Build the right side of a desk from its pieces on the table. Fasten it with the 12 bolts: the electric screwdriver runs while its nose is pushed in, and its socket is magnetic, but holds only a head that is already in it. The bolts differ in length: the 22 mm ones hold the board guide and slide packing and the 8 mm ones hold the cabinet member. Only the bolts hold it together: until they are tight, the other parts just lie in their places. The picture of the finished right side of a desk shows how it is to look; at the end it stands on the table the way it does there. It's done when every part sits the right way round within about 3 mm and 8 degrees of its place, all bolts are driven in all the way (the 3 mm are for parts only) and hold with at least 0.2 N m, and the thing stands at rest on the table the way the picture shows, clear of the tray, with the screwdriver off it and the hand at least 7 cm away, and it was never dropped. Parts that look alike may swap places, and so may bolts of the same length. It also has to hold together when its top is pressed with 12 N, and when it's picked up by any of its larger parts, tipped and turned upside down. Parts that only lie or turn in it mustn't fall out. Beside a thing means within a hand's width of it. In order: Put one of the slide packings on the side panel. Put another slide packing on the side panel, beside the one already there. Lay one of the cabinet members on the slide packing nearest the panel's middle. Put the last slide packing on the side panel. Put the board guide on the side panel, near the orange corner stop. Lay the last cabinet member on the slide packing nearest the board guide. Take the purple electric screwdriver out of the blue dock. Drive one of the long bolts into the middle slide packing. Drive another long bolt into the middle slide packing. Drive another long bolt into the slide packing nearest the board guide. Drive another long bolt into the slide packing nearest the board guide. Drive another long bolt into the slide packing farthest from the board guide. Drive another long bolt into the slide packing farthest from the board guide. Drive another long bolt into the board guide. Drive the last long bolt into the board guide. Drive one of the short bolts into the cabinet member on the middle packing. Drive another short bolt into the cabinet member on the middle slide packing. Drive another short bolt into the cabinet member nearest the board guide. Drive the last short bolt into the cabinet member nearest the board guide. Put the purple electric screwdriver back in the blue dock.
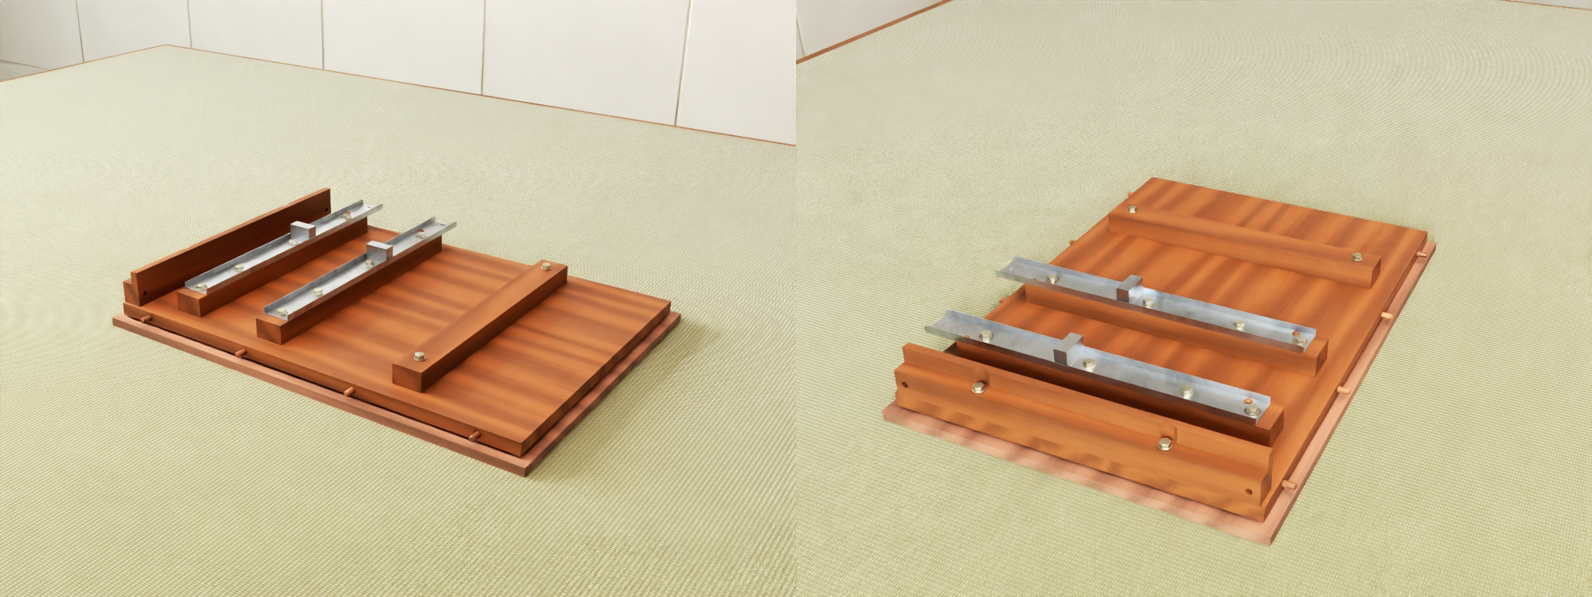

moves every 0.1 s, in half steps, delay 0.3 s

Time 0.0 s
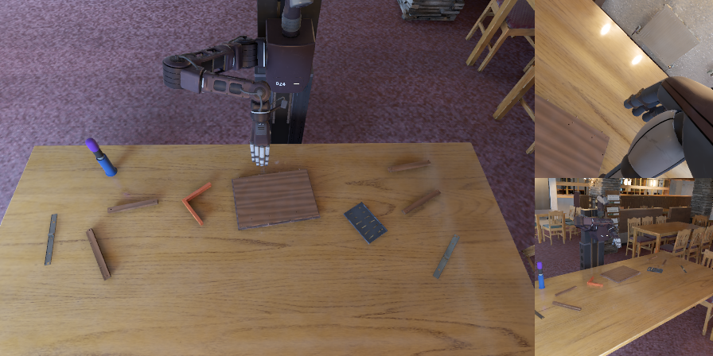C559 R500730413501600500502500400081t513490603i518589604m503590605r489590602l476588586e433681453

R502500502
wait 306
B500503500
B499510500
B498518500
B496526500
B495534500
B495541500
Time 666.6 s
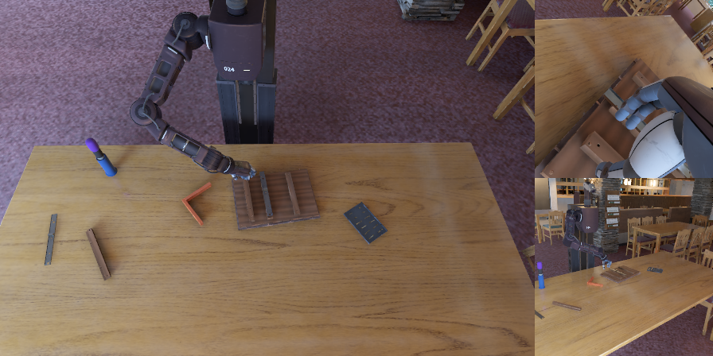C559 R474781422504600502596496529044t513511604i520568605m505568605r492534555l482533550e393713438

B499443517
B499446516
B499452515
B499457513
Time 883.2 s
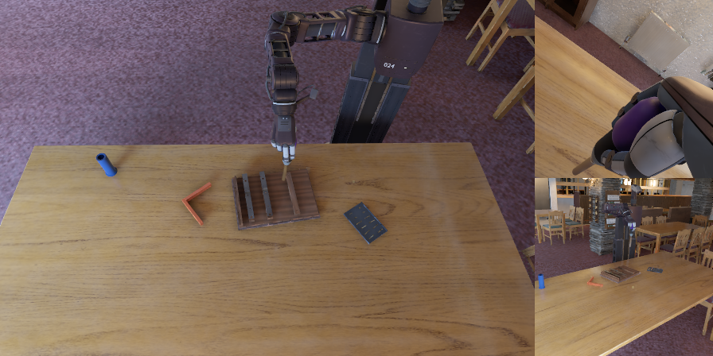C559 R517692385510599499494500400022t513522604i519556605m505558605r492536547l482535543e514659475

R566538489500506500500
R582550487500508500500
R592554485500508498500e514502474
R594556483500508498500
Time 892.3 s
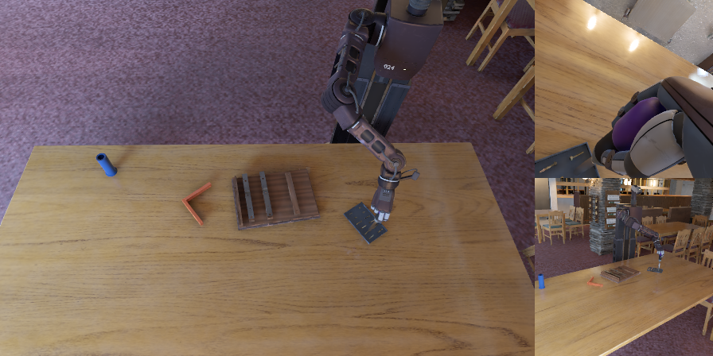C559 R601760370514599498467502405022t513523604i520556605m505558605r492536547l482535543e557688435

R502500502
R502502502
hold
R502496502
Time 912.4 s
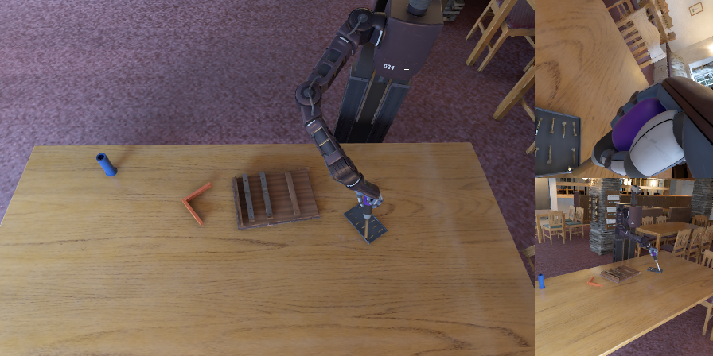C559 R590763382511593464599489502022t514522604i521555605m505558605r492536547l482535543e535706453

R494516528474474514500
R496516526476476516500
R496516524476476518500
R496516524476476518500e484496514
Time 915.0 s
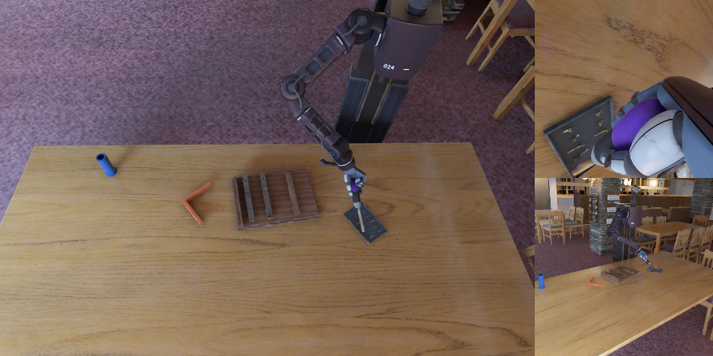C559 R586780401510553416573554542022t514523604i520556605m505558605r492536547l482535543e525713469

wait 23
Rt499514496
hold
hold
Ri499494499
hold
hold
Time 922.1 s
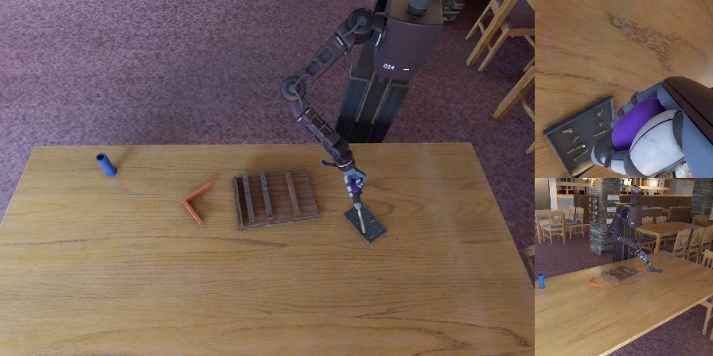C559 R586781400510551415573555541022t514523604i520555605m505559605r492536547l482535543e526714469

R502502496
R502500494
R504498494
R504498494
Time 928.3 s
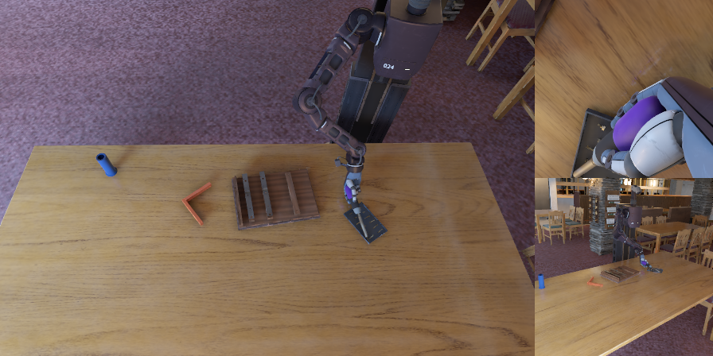C559 R585787397513527405489596526022t513523604i520555605m505559604r492536547l482535543e537712455

R530506506492514514500
R514524510480506510500
R500532510474496510500
R484526502478484512500
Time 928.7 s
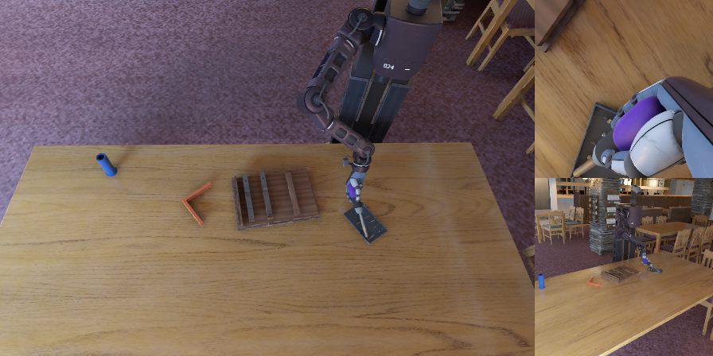C559 R588783396507536407478592533022t514523604i520555605m506559605r492536547l482535543e543710449

R476512494488476512500
R478492488502476516500
R490474484514482520500
R506468486518494522500
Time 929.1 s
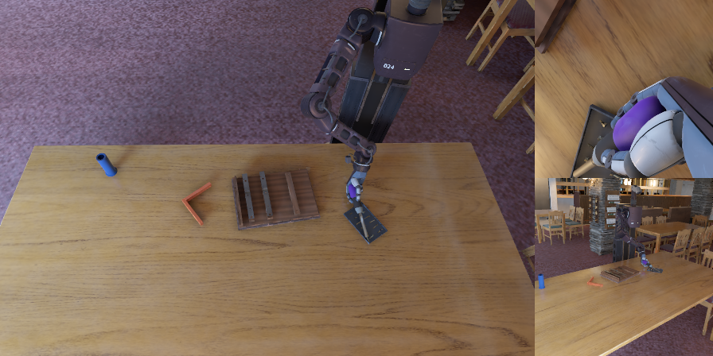C559 R587788398509522403470594519022t513523604i520555605m506559605r492536547l482535543e543715453

R520472490516504520500
R522484496510508514500
R514490494506504508500
hold
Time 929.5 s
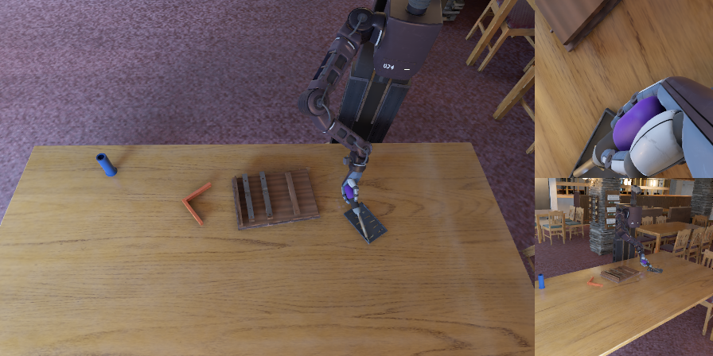C559 R585784396514531406457588522022t513523604i520555605m506559605r492536547l482535543e544709448

hold
hold
hold
R504500498
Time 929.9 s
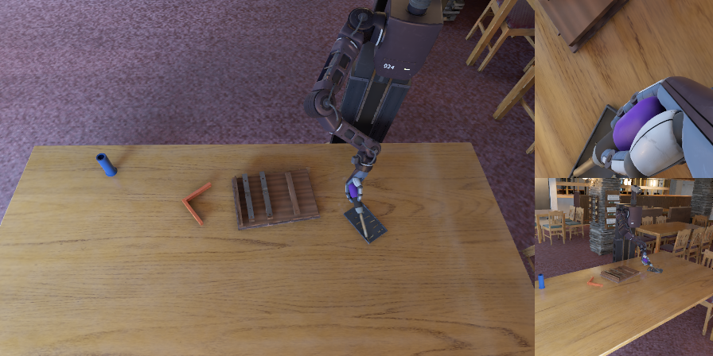C559 R587782396510535407454585527022t513523604i520555605m506559605r492536547l482535543e546708446

R502500500
R502498502
R502494506
R502490512
R500484516t501514496
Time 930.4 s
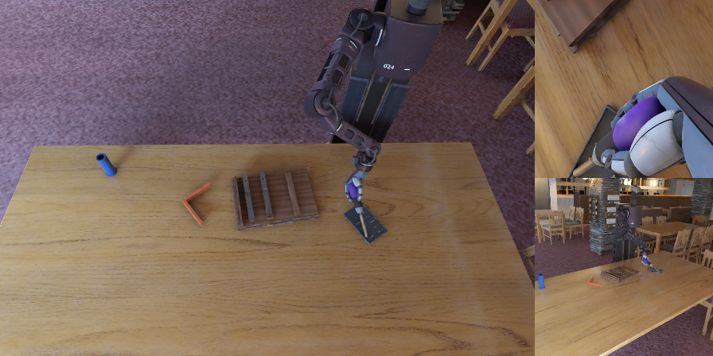C559 R587782396511535407454585527022t513523604i520555605m506559605r492536547l482535543e546708446

R498484518498502500500
R492484514
R488486512t502514496
R480486508500500500500
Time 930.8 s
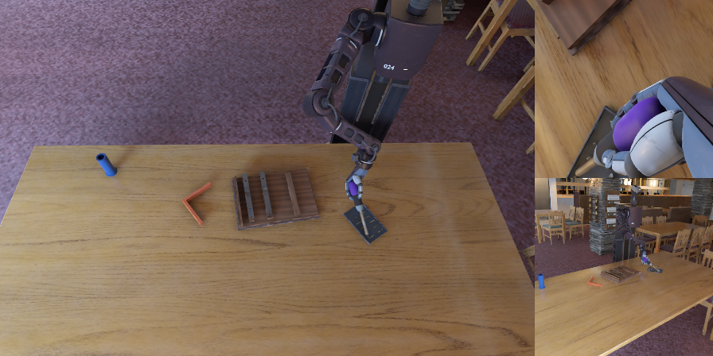C559 R586780399510535407454585527022t513523604i520555605m506559605r492536547l482535543e544707447

R482492506
R486494504
R494496502
hold
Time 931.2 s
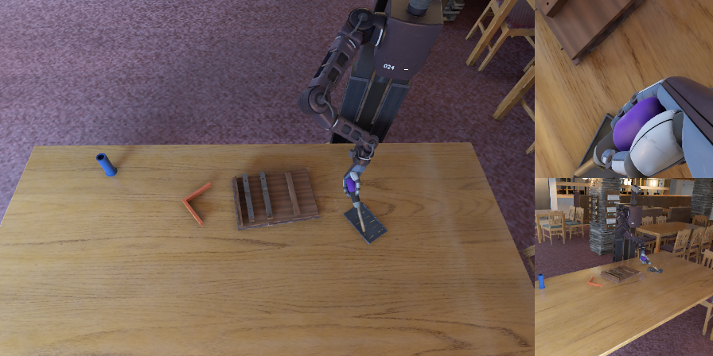C559 R583778400510535407454585527022t513523604i520555605m506559605r492536547l482535543e541705448

hold
Rt502514496
hold
hold
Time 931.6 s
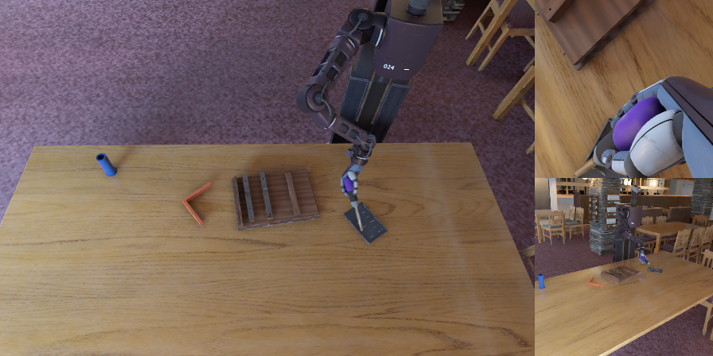C559 R582778400510535407454585527022t513523604i520555605m506559605r492536547l482535543e540704449

R502498502
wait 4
Rt502514496
Rm499491497
hold
hold
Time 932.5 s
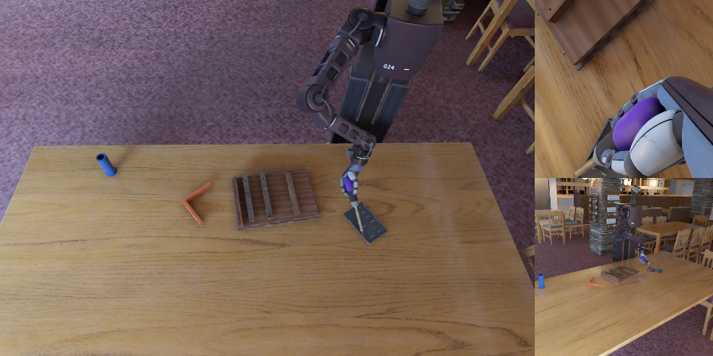C559 R582778400510535407454585527022t513523604i520555605m506559605r492536547l482535543e540704449

hold
hold
hold
hold
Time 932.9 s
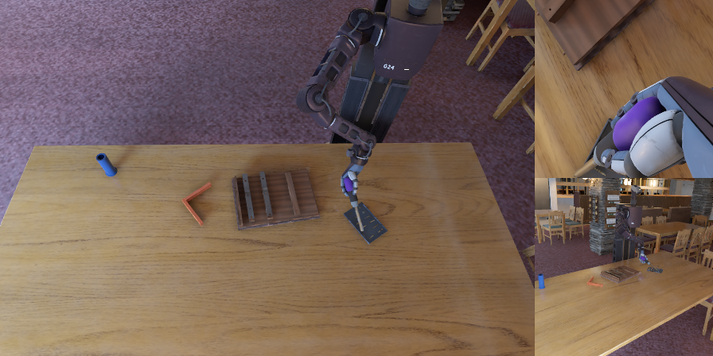C559 R582778400510535407454585527022t514523604i520555605m505559605r492536547l482535543e540704449

hold
hold
Ri498493498
hold
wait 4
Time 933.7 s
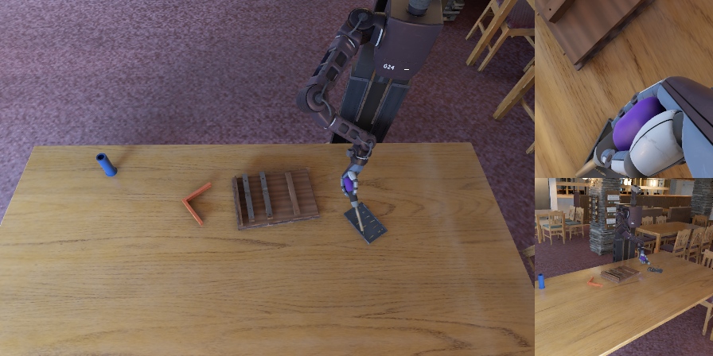C559 R582778400510535407454585527022t514523604i519555605m504559605r492536547l482535543e540704449

hold
hold
Rt501514496
hold
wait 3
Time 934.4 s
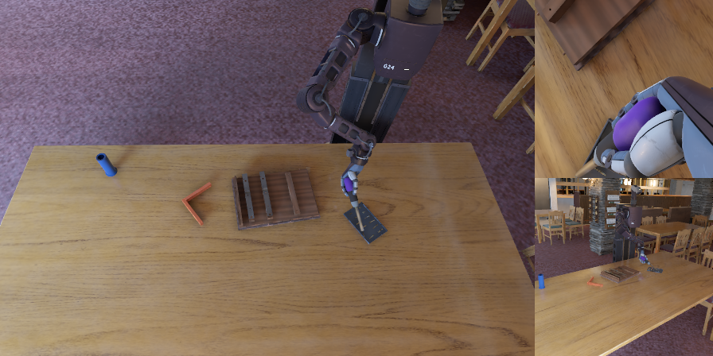C559 R582778400510535407454585527022t513523604i519555605m504559605r492536547l482535543e540704449

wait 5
Ri500493498
hold
hold
Rt501514496
hold
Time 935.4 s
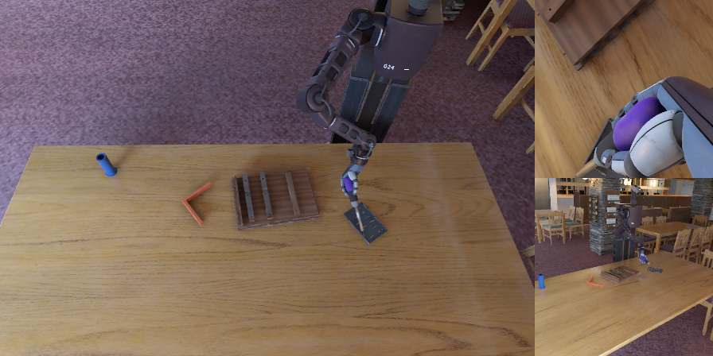C559 R582778400510535407454585527022t513523604i520555605m504559605r492536547l482535543e540704449

hold
hold
hold
hold
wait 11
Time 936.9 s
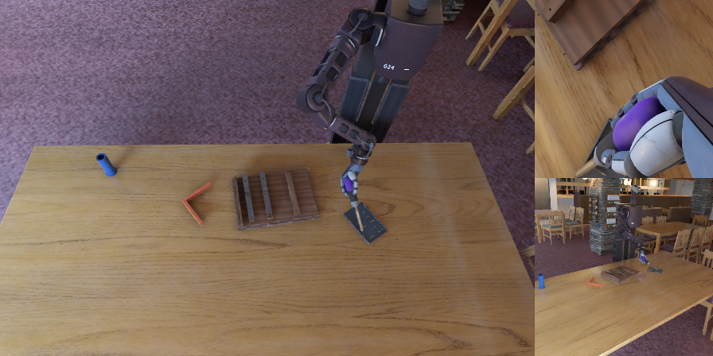C559 R582778400510535407454585527021t513523604i520555605m504559605r492536547l482535543e540704449

hold
hold
hold
Ri498493498
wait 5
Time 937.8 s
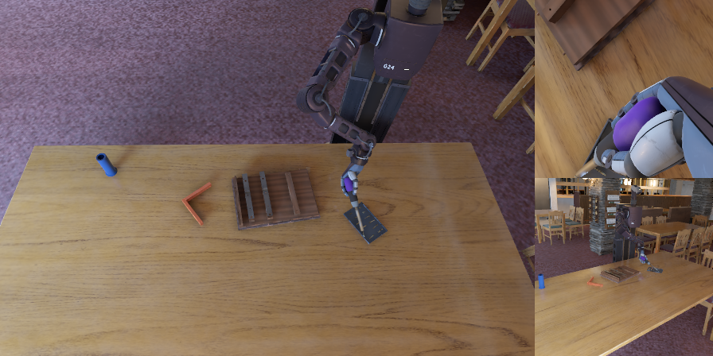C559 R582778400510535407454585527022t513523604i519555605m504559605r492536547l482535543e540704449

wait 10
Rt501513496
hold
hold
hold
hold
hold
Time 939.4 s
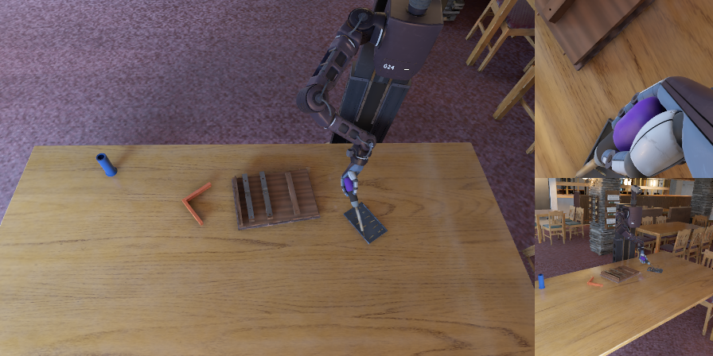C559 R582778400510535407454585527022t513523604i519555605m504559605r492536547l482535543e540704449

hold
hold
Rt500514496
hold
hold
Rt501513496m501491497
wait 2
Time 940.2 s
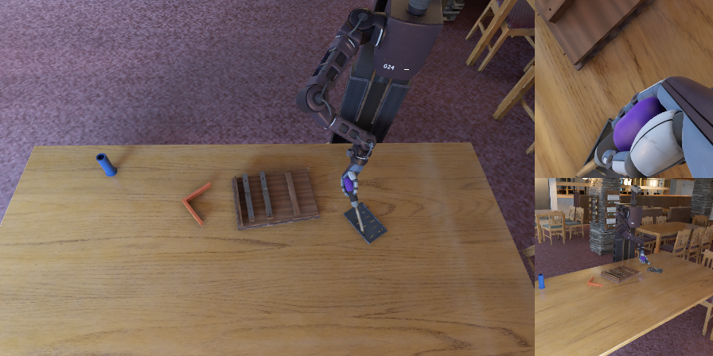C559 R582778400510535407454585527022t512523604i519555605m504559605r492536547l482535543e540704449

Rt502514496
hold
hold
hold
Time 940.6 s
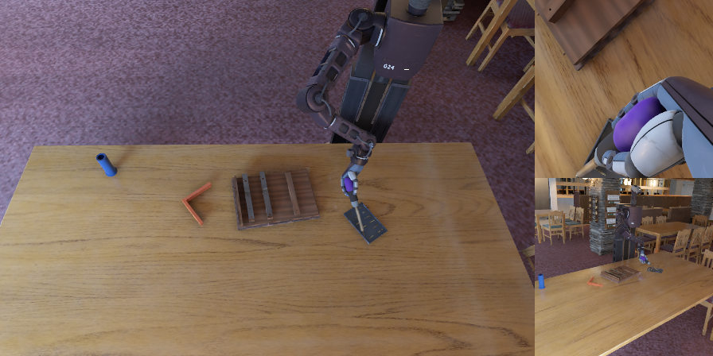C559 R582778400510535407454585527022t512523604i519555605m506559605r492536547l482535543e540704449

hold
hold
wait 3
Rt503514496
hold
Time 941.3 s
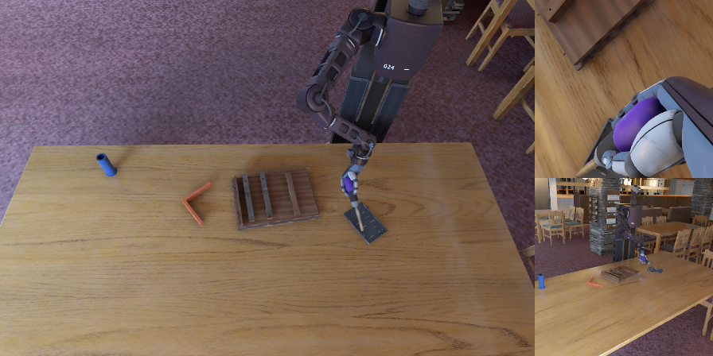C559 R582778400510535407454585527022t512523604i519555605m506559605r492536547l482535543e540704449

Ri500493498
Rt502514496
hold
hold
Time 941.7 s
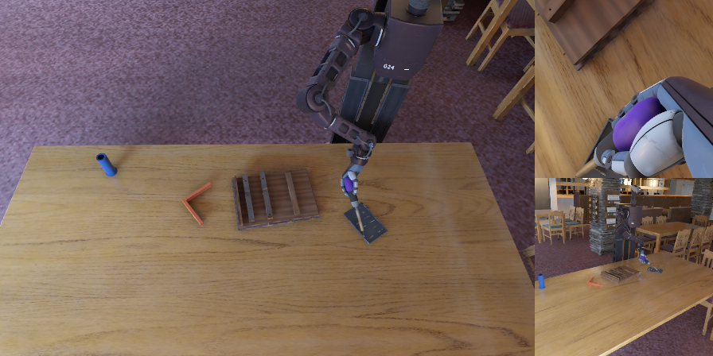C559 R582778400510535407454585527022t513523604i519555605m506559605r492536547l482535543e540704449

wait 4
R500498502500500498500
R502496502502502496500
R502490500506506490500
R504486498510510484500
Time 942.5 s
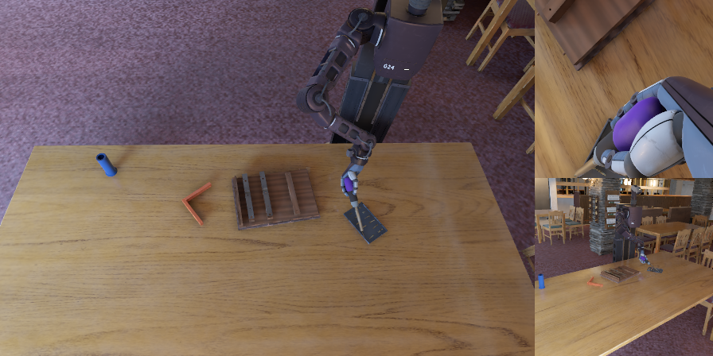C559 R582778400510535407455585527022t513523604i520555605m506559605r492536547l482535543e539704449

R502482498514514478500
R504482498516516474500
R502480496518516472500t502514496
R502478496518518472500
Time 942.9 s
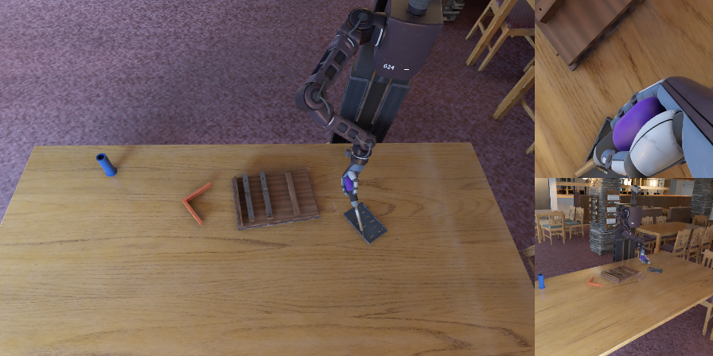C559 R582776400508540409465587535022t513523604i520555605m506559605r492536547l482535543e537702449

R504478496518520472500
R504476496520522470500e486474502
R504478496520522470500
R502478496518522470500
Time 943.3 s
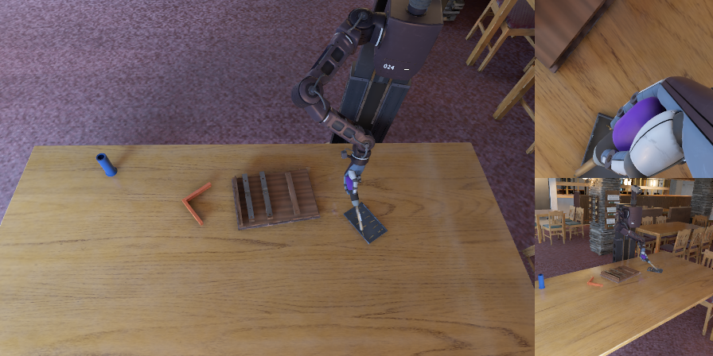C559 R582773399506549413487587548022t514523604i520555605m506559605r492536547l482535543e534698451

R502478496518522472500
R502476494518520474500
R502478494518520474500
R504480494516522474500
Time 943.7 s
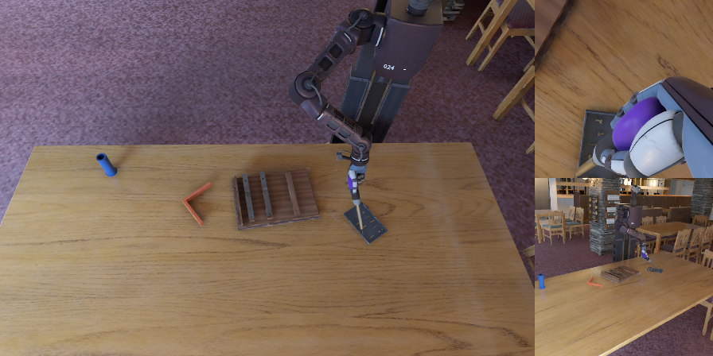C559 R582769398504559419512580559022t514523604i520555605m506559605r492536547l482535543e531694452

R506482496516526474500
R506480496518526474500
R504478496518526474500
R504478494518526476500m499492497
